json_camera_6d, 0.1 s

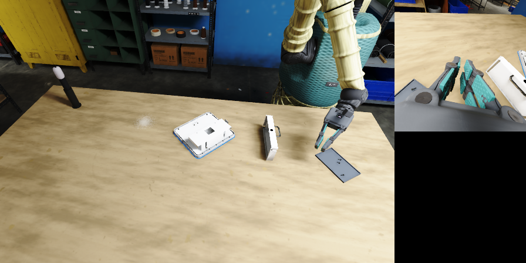R 475 51 814, -56 83 -4, -72 -46 53, 12. Base. Camera 750, -1 -68 -73
{"arm": {"position": [0.475, 0.051, 0.814], "rotation": [-0.420, -0.325, -0.847, -0.715, -0.456, 0.530], "gripper": 0.012}, "base": [0.000, 0.000, 0.000]}

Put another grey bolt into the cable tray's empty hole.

{"arm": {"position": [0.495, 0.067, 0.811], "rotation": [-0.435, -0.417, -0.798, -0.608, -0.518, 0.602], "gripper": 0.012}, "base": [0.000, 0.000, 0.000]}
